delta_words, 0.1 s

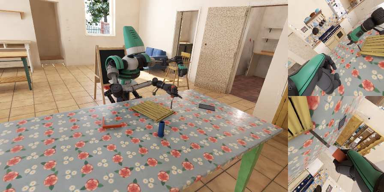R 292 482 1215, 44 13 -89, 85 24 46, 0, tips 33 78 94, 29 110 121, 6 34 70, -9 30 66, -21 29 65. L 389 416 1537, 6 97 -25, -21 26 94, 3, tips 18 -34 107, 18 -60 108, 6 -43 74, -10 -40 66, -21 -39 59. Base. Camera 1424, 2 38 92, 100 -6 0

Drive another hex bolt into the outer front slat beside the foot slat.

R right 3 up 1 near 2 tipaway 0t500500500i499500500m500512488r498513486l498512481 L up 1 close 1t500500500i500501500m500500500r500500500l500500500 B500500500
